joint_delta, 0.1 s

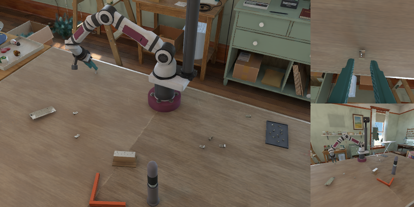R joints 79 54 81 -55 67 106, -31 -470 814, -51 0 -86, -1 -100 0, 29. Camera 989 458 1718, -66 -34 -67, -45 89 -1

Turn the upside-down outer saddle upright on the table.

R496501505494493513500
